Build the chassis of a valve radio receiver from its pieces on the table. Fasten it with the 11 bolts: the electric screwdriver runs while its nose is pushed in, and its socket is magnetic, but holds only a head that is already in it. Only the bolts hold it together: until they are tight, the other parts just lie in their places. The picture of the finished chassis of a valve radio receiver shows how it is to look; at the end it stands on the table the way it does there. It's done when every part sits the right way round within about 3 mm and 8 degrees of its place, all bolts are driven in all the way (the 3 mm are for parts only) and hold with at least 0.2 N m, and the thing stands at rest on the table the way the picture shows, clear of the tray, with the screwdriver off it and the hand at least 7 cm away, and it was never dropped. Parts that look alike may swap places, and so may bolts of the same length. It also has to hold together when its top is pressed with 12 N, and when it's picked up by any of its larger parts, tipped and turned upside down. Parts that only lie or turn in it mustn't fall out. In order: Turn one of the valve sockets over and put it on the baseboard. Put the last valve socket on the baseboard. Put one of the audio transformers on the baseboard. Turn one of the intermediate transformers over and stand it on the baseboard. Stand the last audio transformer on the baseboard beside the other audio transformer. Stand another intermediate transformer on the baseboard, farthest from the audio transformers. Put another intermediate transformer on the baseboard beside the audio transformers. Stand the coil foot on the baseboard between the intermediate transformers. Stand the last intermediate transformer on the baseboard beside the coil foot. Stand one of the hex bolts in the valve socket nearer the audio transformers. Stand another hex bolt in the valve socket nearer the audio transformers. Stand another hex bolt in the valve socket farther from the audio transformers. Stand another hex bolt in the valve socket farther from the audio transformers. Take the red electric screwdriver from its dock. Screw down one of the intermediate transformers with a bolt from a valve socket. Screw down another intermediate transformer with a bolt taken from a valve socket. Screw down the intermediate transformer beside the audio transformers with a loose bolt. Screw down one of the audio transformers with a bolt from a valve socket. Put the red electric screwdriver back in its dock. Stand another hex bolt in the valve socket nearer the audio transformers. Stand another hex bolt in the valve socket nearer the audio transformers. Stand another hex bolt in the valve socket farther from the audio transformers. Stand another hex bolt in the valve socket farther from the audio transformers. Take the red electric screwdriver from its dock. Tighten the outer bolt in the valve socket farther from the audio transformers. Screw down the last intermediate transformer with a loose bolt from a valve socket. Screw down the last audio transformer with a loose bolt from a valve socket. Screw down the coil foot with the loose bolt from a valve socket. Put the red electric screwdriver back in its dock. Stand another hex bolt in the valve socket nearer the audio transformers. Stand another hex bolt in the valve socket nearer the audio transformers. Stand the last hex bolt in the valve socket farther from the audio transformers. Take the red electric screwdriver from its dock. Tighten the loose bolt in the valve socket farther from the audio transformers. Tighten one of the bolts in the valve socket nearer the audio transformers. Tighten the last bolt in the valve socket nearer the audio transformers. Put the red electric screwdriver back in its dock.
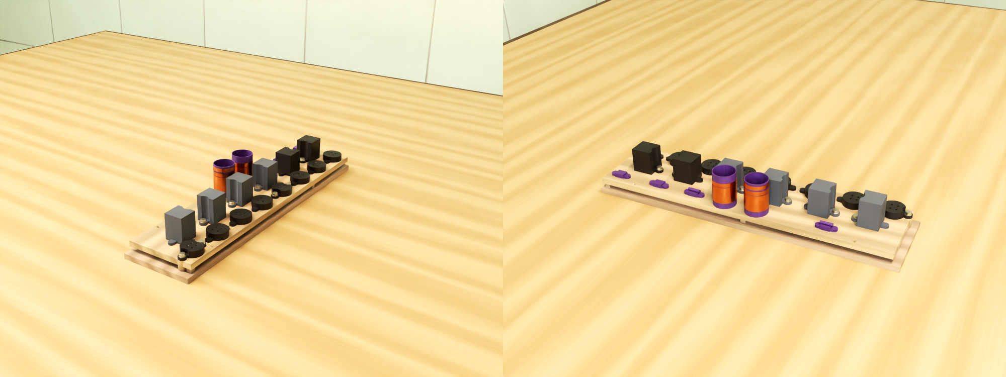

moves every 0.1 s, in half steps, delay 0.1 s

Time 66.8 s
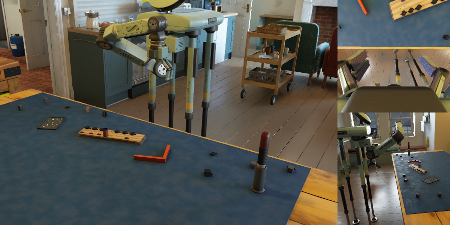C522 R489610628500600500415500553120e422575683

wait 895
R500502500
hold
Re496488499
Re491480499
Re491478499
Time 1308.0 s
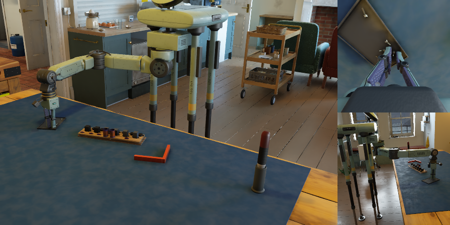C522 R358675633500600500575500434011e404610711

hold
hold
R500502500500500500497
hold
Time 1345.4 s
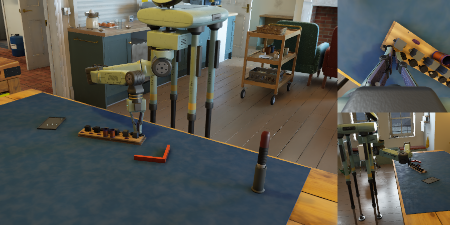C522 R467669609504599486404500472006e404625684

R500502500
hold
hold
hold
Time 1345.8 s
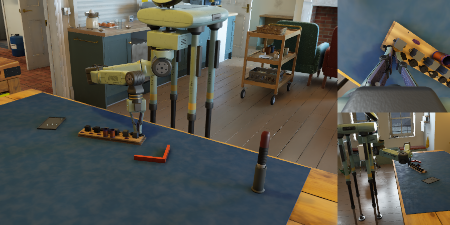C522 R467669609504599485404500472006e404625684

hold
R500502500500500500503
hold
hold
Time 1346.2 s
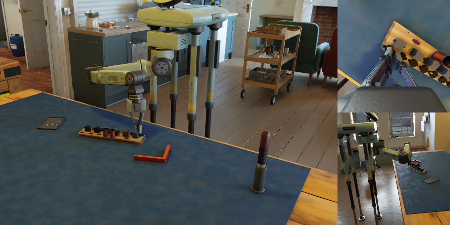C522 R467669609504599485404500472006e404625684

hold
R498500499
R499494498
R500488500
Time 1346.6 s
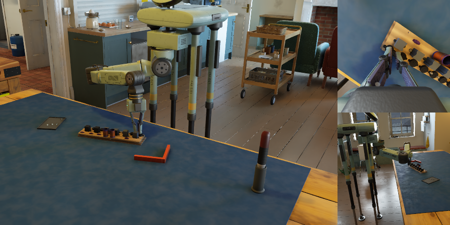C522 R467669609504599486404500472009e404625684

R501484502
R499486502
R500492500
hold
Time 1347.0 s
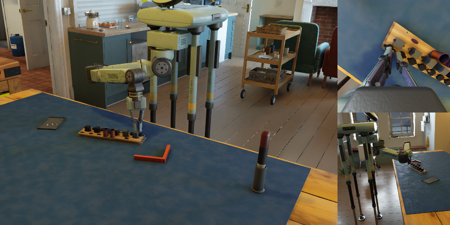C522 R467666610504599485404500472009e404623684

hold
hold
hold
hold
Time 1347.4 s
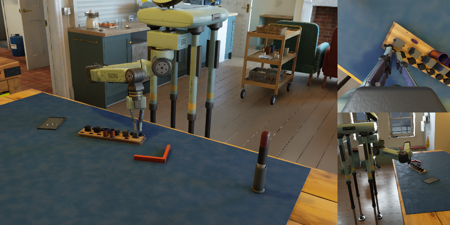C522 R467666609504599485404500472009e404623684

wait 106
R500498500
R500488500
R498472501500500500504
R489458504502510499500
R473452506501522498500
